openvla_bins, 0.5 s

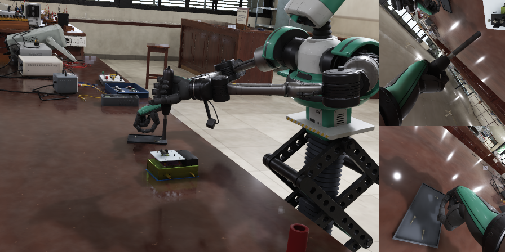R -173 30 1861, -11 97 21, -99 -12 2, 0, tips 18 40 106, 20 53 108, 7 44 67, -10 41 60, -21 40 54. L -126 -88 1419, -96 9 -27, 28 14 -95, 0, tips 35 -64 103, 21 -40 66, 5 -38 66, -9 -34 61, -22 -33 58. Base. Camera 540, 8 -96 -26

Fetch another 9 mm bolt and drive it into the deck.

130 106 122 128 128 128 0 128 127 128 128 128 128 128 128 129 128 128 129 128 128 128 128 128 128 128 128 128 0 128 128 128 128 128 128 129 129 127 128 128 128 128 128 128 128 128 128
